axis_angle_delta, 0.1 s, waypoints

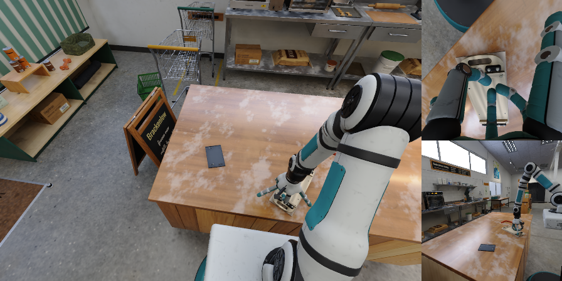R 410 -90 60, -3 -3 -100, 100 -6 -3, 14, tips 0 -15 132, 112 -36 130, 9 12 132, -9 12 132, -111 -36 131. Base. Camera 17 198 900, 61 9 -78, 15 -99 0

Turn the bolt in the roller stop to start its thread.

position: 0.4 0.4 -0.6; rotation: 0.01 0.05 1.00 26.5; gripper: 1.6; thumb: 0.0 -0.1 0.1; index: 0.1 0.0 -0.1; middle: 0.1 0.1 0.1; ring: -0.1 0.1 0.1; little: -0.2 -0.1 -0.2
base: 0.0 0.1 0.0
